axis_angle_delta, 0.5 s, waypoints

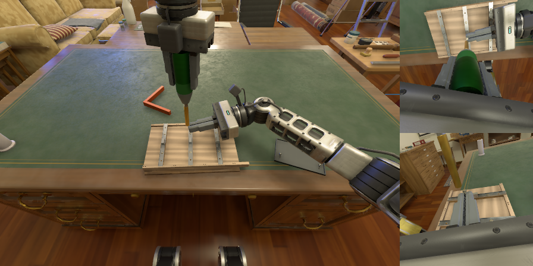R 440 21 106, -17 97 -16, 99 17 -1, 2. L 429 34 267, 0 0 -100, -31 -95 0, 37. Base. Head 0 50. Camera 117 0 465, 64 0 -77, 0 -100 0

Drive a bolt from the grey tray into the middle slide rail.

right position: 0.0 0.0 -0.1; rotation: -0.90 0.42 -0.09 0.2; gripper: 0.0
left position: -0.5 0.2 0.5; rotation: -0.14 0.52 0.84 0.1; gripper: 0.0
